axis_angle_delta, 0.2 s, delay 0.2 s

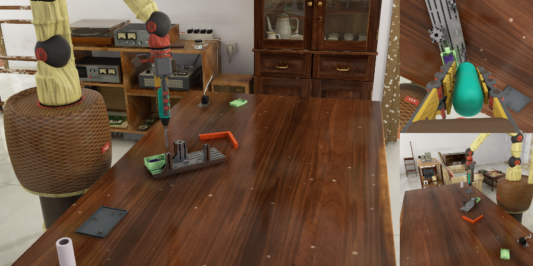R 500 -93 260, 1 -2 -100, 53 -85 2, 36. Base. Camera 1083 -1502 809, -29 87 -39, 95 29 -4

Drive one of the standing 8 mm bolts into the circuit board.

position: -1.7 1.5 -0.1; rotation: 0.00 0.01 -1.00 28.3; gripper: 0.0
base: 0.0 0.0 0.0
